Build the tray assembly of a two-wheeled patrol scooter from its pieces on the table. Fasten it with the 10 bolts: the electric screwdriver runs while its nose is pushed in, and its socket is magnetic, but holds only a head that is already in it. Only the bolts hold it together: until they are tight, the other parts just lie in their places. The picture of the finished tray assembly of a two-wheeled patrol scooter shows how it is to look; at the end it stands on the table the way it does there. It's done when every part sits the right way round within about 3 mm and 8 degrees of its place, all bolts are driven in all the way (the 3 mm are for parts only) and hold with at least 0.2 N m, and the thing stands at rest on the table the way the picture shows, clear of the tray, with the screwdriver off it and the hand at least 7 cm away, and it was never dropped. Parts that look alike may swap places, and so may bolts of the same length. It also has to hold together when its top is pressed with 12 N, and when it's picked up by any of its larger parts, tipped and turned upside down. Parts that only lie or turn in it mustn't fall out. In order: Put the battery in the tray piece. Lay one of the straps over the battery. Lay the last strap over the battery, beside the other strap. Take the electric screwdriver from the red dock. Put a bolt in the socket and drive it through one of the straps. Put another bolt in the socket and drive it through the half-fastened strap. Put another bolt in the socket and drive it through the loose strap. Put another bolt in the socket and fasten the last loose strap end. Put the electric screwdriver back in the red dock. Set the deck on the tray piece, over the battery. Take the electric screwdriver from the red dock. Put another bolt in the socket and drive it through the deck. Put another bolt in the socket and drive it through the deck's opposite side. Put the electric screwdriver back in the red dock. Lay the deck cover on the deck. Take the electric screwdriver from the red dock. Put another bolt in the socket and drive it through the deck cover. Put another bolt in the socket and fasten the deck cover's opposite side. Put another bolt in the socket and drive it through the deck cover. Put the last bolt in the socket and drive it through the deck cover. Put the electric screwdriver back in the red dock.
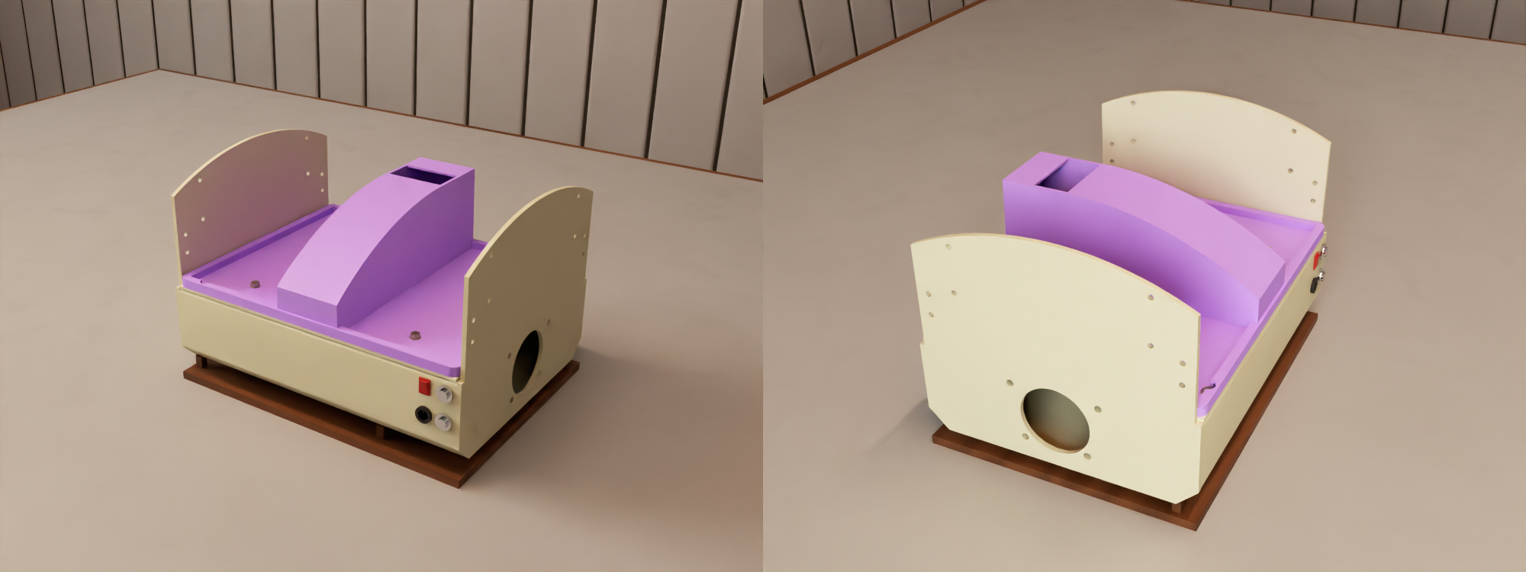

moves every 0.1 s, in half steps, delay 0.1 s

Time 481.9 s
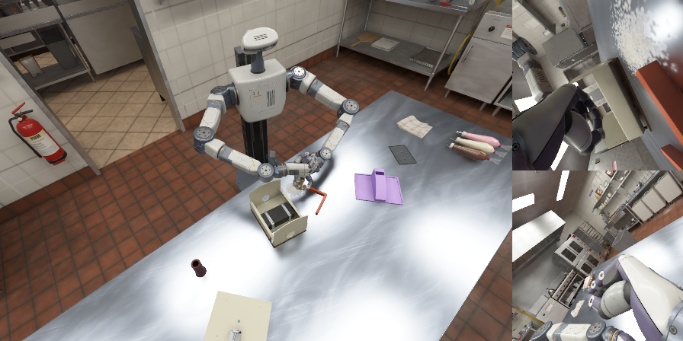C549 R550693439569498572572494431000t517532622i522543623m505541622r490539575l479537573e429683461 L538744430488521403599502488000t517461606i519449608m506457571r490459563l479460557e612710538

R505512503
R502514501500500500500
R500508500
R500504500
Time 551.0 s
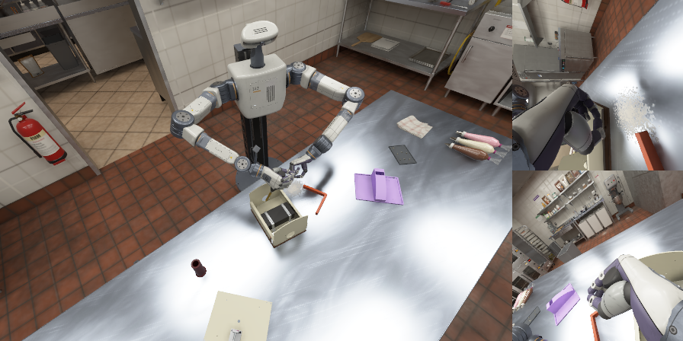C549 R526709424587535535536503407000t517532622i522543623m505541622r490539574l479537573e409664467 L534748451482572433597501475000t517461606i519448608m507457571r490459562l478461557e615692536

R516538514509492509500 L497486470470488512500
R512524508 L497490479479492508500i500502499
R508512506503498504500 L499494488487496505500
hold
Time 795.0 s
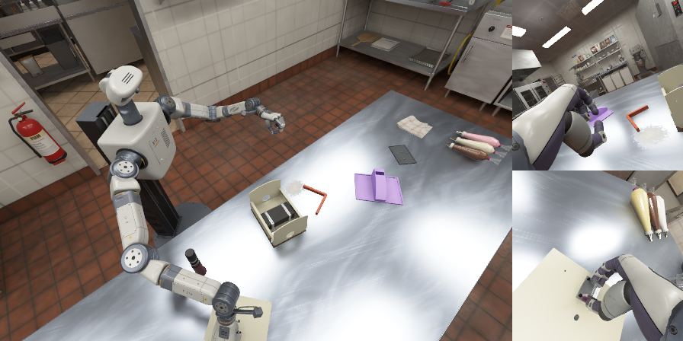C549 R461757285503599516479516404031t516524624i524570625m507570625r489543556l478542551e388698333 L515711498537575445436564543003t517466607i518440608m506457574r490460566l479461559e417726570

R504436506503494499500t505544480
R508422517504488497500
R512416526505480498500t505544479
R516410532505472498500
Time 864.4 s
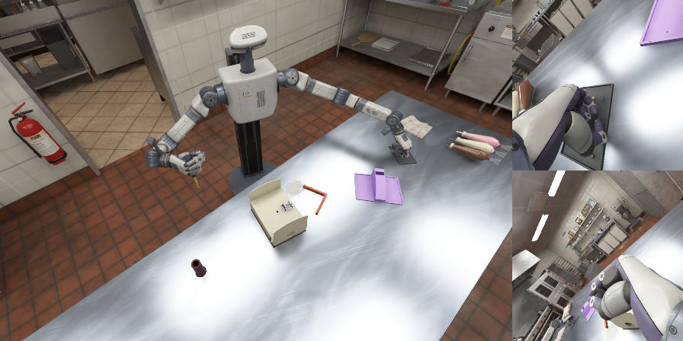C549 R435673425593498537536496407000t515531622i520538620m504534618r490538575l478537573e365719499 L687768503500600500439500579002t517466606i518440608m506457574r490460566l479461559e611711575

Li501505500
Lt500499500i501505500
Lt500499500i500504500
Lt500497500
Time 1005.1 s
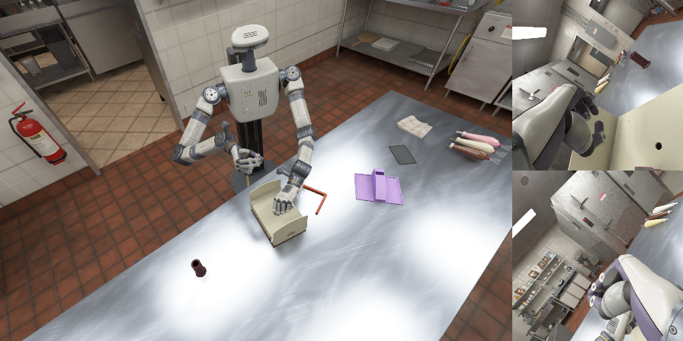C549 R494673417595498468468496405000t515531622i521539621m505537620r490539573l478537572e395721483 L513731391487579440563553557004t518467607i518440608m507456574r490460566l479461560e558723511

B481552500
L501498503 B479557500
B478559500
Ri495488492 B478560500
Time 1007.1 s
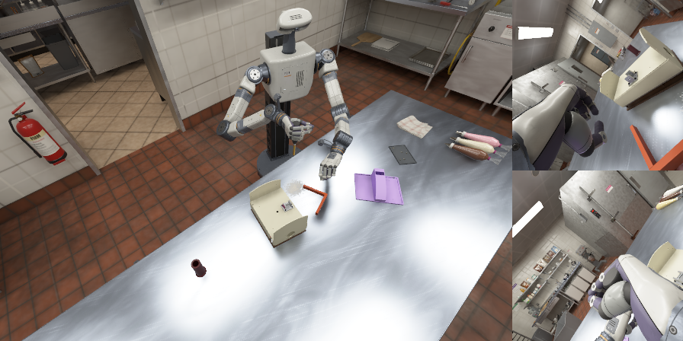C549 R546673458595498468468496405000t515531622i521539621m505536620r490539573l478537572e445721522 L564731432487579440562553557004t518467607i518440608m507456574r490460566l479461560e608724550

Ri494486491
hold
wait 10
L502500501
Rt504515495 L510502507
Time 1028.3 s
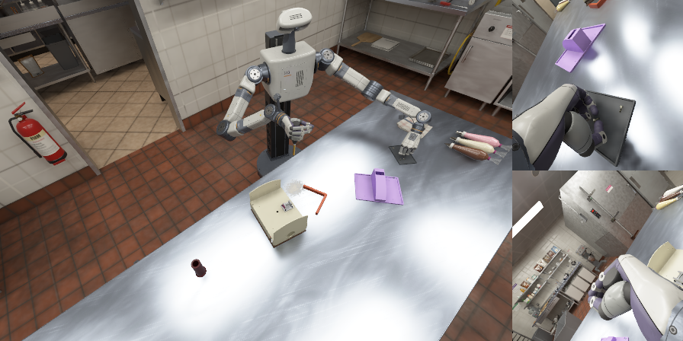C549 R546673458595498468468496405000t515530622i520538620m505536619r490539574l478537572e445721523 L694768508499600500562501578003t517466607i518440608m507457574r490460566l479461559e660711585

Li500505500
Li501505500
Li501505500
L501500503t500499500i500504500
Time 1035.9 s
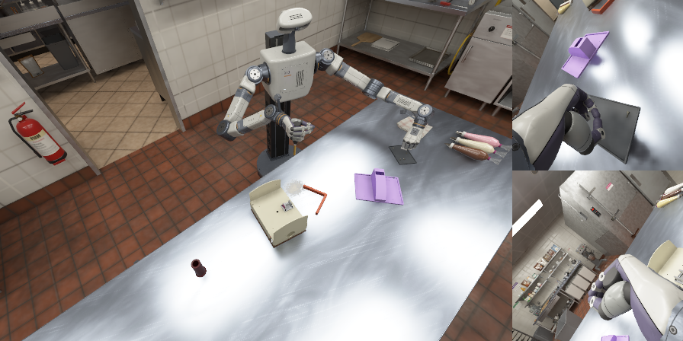C549 R547673458595498470470497405000t515530622i520538620m505536619r490539574l478537572e445721522 L693759508501600498563500578000t517461606i519448607m507457571r490460563l479460557e662710589

R539528496507484503500 L479428497490508489500
R544532496509482504500 L476414495488510488500e519484531
R550536497511480505500 L477406493486512487500
R551536495511478505500 L477406493484512486500
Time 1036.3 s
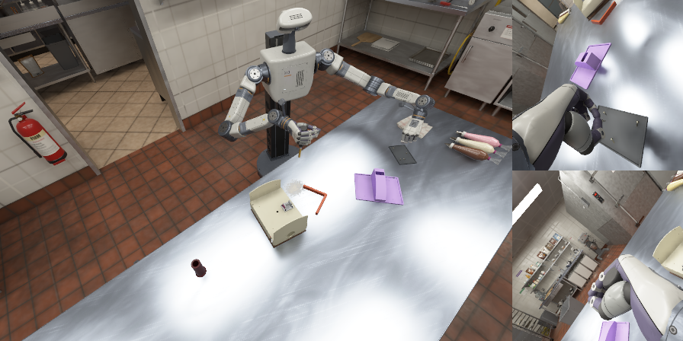C549 R556679458598501481481502402000t515530622i520538620m505536619r490539574l478537572e448720520 L689744507509599490567501574000t517461606i519448607m507457571r490460563l479460557e666709596

R550536493513478506500e510476478 L471412491484510486500
R547536493513478506500 L463424489484510486500
R548536496511478505500e513472477 L451438486484512486500
R548538496511480505500 L441454484484512486500
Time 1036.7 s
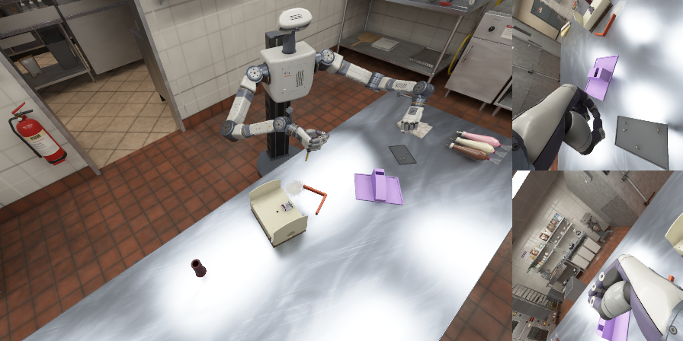C549 R567688457600505498497510401000t515530622i520538620m505536619r490539573l478537572e451717516 L683725504519596478573501568000t517461606i519448607m507457571r490460563l479460557e668706600

R552538493511480505500e521464470 L427472477484510486500
R555538491511478505500 L417486470484510486500
R555538491511478505500 L410496466484512486500
R554538492510478507500 L408500466484512486500
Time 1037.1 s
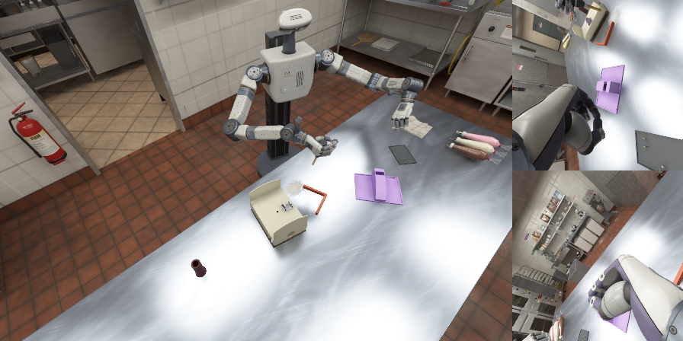C549 R578696457599506514513518402000t515530622i520538620m505536619r490539573l478537572e456710510 L668717499527590465579500562000t517461606i519448607m507457571r490460563l479460557e667708600

R551538495510478507500 L406506465484510486500
R549536494510480507500 L405506466485510484500
R549538494511480505500 L404504468485512484500
R550540497511478505500 L404500468484512486500
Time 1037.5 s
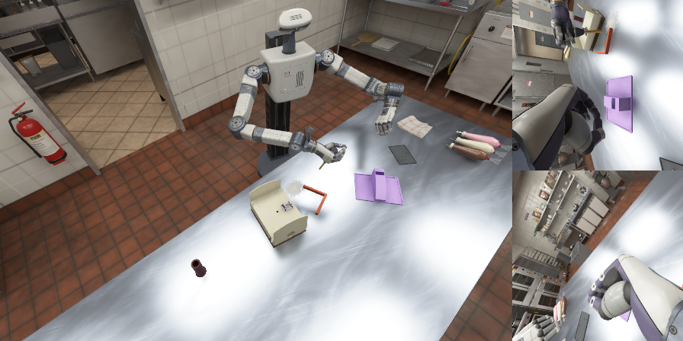C549 R590705456595508530527526407000t515530622i520538620m505536619r490539573l478538572e465703504 L648718491534582454583497555000t517461606i519448607m507457571r490460563l479460557e664712595

R550538497511480505500 L405500466484512486500
R550532497511480505500 L407504467484512486500
R540528499508484506500 L417514470484510486500
R531522499505488504500 L427524472483510485500
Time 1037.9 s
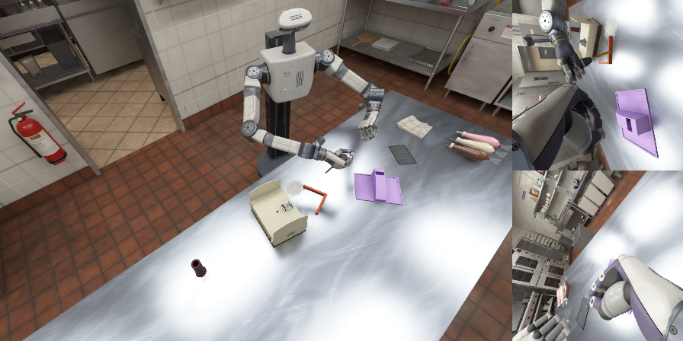C549 R600713455589506546541534415000t515530622i520538620m505536619r490539573l478538572e482710505 L628718483538572442587493548000t517461606i519448607m507457571r490460563l479460557e658717587

R521514499503492504500 L433540477483512483500
R514508498501494503500 L440554483485512484500
R507504499 L451568486484510486500
L459576488486510487500
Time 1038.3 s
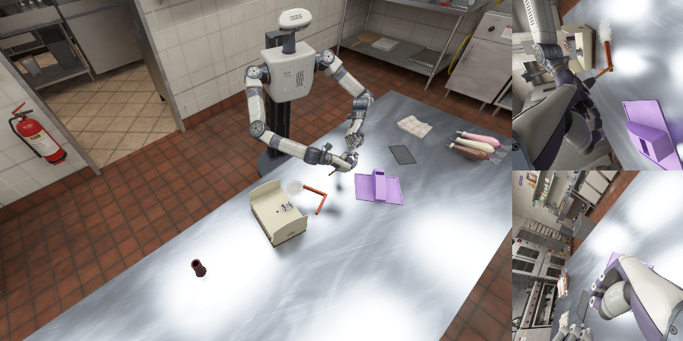C549 R605717455585506552547537420000t515530622i520538620m505536619r490539573l478538572e491711505 L613726477540560431590488542000t517461606i519448607m507457571r490460563l479460557e652724584

L469570490488510488500
L475556493491508491500
R500498500 L485544495494504495500
L490530498495502496500
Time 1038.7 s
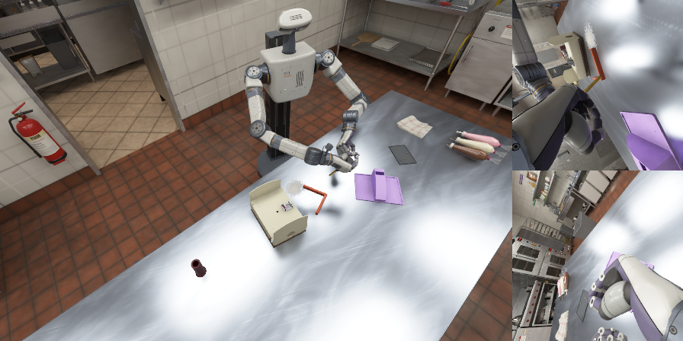C549 R606717455585506552547537420000t515530622i520538620m505536619r490539573l478538572e491711505 L606740474540550423591484537000t517461606i519448607m507457571r490460563l479460557e647731587

hold
L497502501
L500500500
hold
hold
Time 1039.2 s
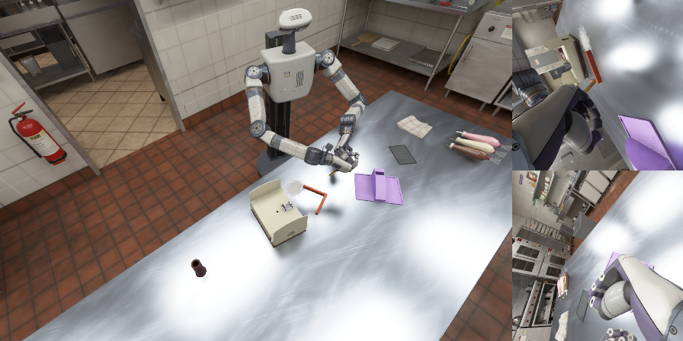C549 R606717455585506552547537420000t515530622i520538620m505536619r490539573l478538572e492711505 L604744474540548422591483537000t517461606i519448607m507457571r490460563l479460557e646733588

hold
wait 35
L496500503504502502500
L492502507511502505500
L488506512520502509500
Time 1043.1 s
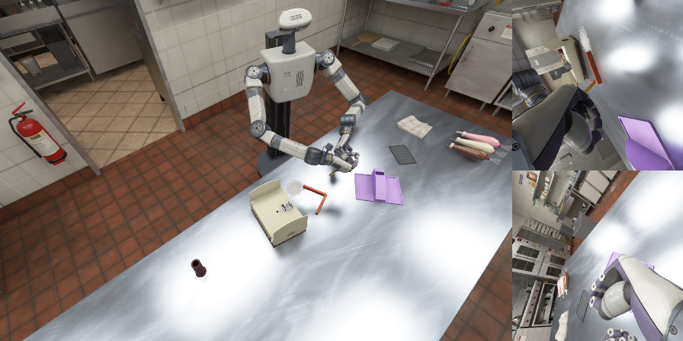C549 R606717455585506552547537420000t515530622i520538620m505536619r490539573l478538572e492711505 L604744474539550423592483536000t517461606i519448607m507457571r490460563l479460557e646733588

L482510516529504514500
L475514521539504516500
L468518527546506519500
L464520529552506522500
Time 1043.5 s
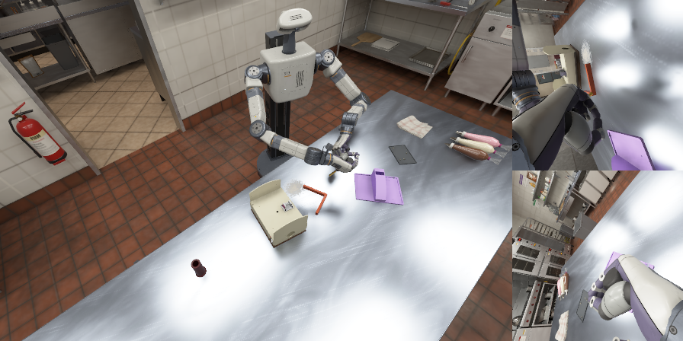C549 R606717455585506552547537420000t515530622i520538620m505536619r490539573l478538572e492711505 L599748479531570436594485529000t517461606i519448607m507457571r490460563l479460557e646729583

L464518529553506523500
L465520528554506526500
L466524526552506525500
L471526524548506520500
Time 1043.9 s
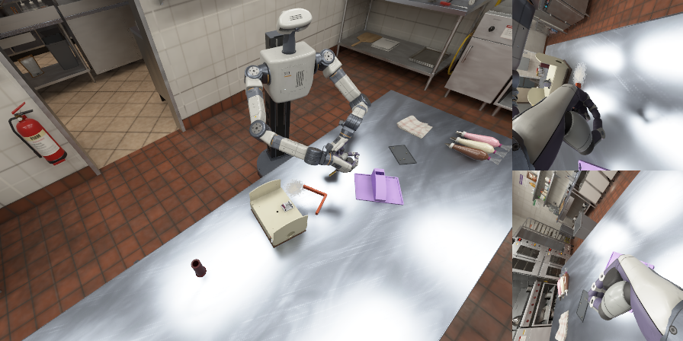C549 R606717455585506552547537420000t515530622i520538620m505536619r490539573l478538572e492711505 L591753486514594469598492520000t517461606i519448607m507457571r490460563l479460557e643726574

L474530523541504517500
L481534517531502514500
L485536513522502510500
L491536505513502506500
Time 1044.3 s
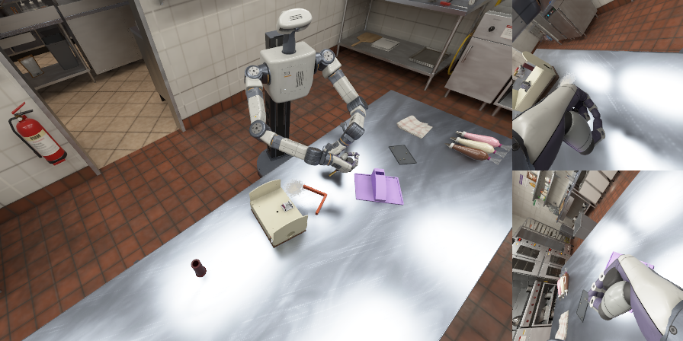C549 R606717455585506552547537420000t515530622i520538620m505536619r490539573l478538572e492711505 L585761492501600496599499516000t517461606i519448607m507457571r490460563l479460557e637726569

L495532502
L498528499
L501524498
L501516498500500500500
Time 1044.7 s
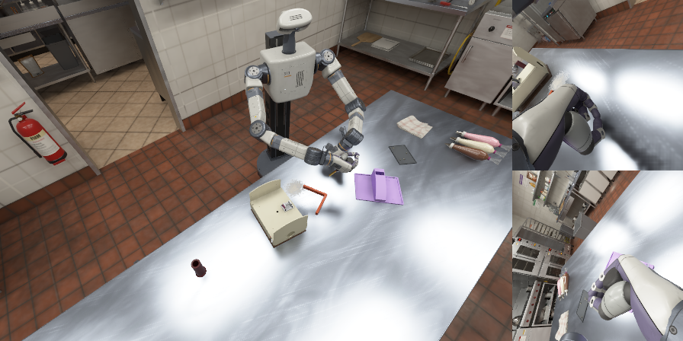C549 R606717455585506552547537420000t515530622i520538620m505536619r490539573l478538572e492711505 L584767492500600499599501515000t517461606i519448607m507457571r490460563l479460557e635728568

L500508500
hold
L502502501
hold
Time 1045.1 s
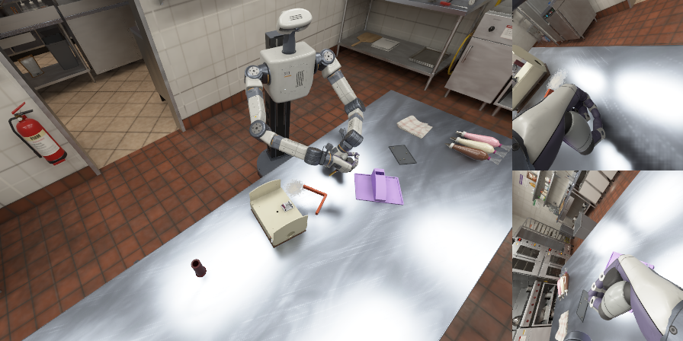C549 R606717455585506552547537420000t515530622i520538620m505536619r490539573l478538572e492711505 L584769492499600499599501515000t517461606i519448607m507457571r490460563l479460557e634729568

hold
hold
hold
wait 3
Lt500501500i500501500
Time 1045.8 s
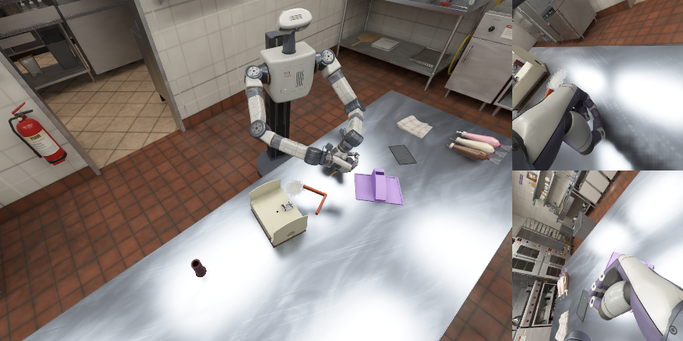C549 R606717455585506552547537420000t515530622i520538620m505536619r490539573l478538572e492711505 L584769492500600499599501515000t517461606i519448607m507457571r490460563l479460557e634729568

Lt500502500i500498500
Lt500505500i499495500
Li499491500m500500501r500500501l500500501
Li499492500m500500502r500500502l500500502
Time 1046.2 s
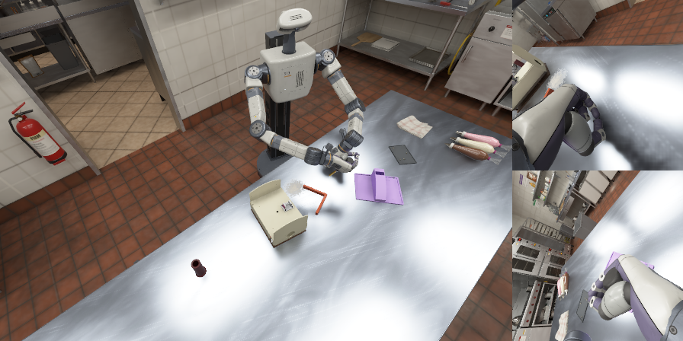C549 R606717455585506552547537420000t515530622i520538620m505536619r490539573l478538572e492711505 L584769492500600499599501515000t517464606i519445607m507457571r490460563l479460557e634729568

Li499494500
Li500498501m500500502r500500502
L500498500i500500501m500500502
L500496500i500501501
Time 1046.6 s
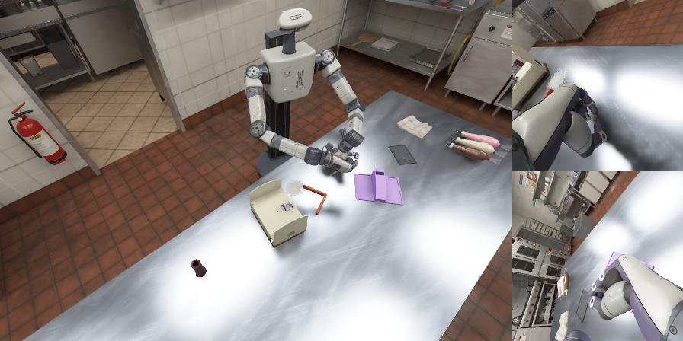C549 R606717455585506552547537420000t515530622i520538620m505536619r490539573l478538572e492711505 L584769492500600499599501515003t517466606i518438607m507457573r490460565l479460559e634729568

L499492502l500501501
L501484503
L502476501
L500466500
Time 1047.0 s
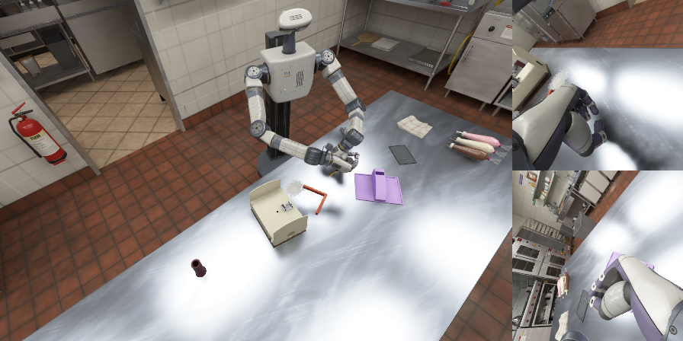C549 R606717455585506552547537420000t515530622i520538620m505536619r490539573l478538572e492711505 L585767492500600499599500515003t517466606i518439608m507457574r490460566l479461560e635729568

L498462499
L498464499
L498472499
L500482500
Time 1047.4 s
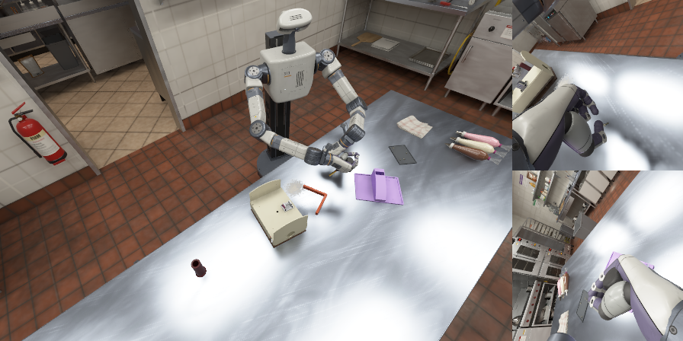C549 R606717455585506552547537420000t515530622i520538620m505536619r490539573l478538572e492711505 L584759492500600499599501515003t517466606i518439608m507457574r490460566l479461560e636726567

L500490500
hold
L499498502
hold
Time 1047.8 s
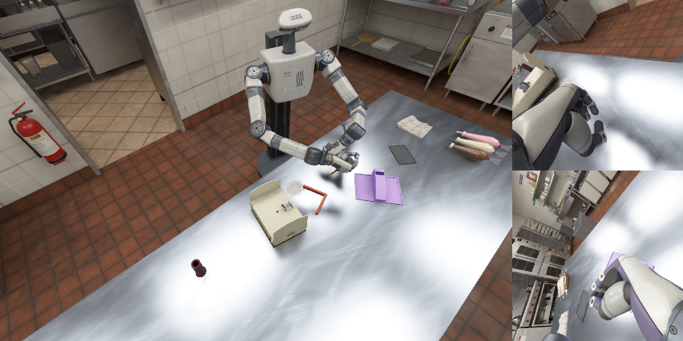C549 R606717455585506552547537420000t515530622i520538620m505536619r490539573l478538572e492711505 L584757492500600499599501515003t517466606i518439608m507457574r490460566l479461560e636725566

hold
L500500500
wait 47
L500498500
L501498498500498500500
L503500499501496498500
L502506501501496498500
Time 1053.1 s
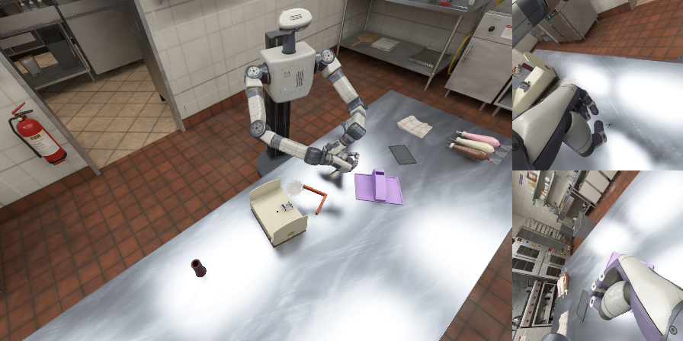C549 R606717455585506552547537420000t515530622i520538620m505536619r490539573l478538572e492711505 L584757491500600500599500516003t517466606i518439608m507457574r490460566l479461560e636725566

L502512501500496500500
L502514501
L502514501502498501500
L500512500
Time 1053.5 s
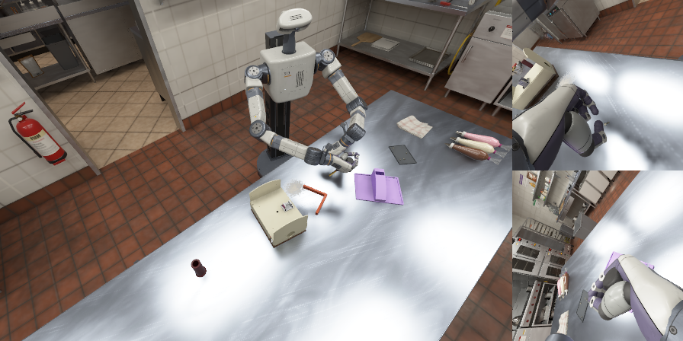C549 R606717455585506552547537420000t515530622i520538620m505536619r490539573l478538572e492711505 L585759491500600500598500518003t517466606i518439608m507457574r490460566l479461560e636726567

L500508500
hold
L500500500
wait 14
L500502500
L500508500498498499500
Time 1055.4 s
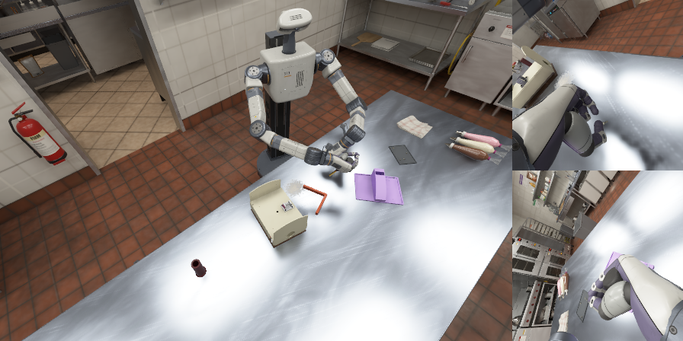C549 R606717455585506552547537420000t515530622i520538620m505536619r490539573l478538572e492711505 L585761491500600501598500519003t517466606i518439608m507457574r490460566l479461560e636727567

L501516503
L502522501500498500500
L500526500500498500500
L498524499
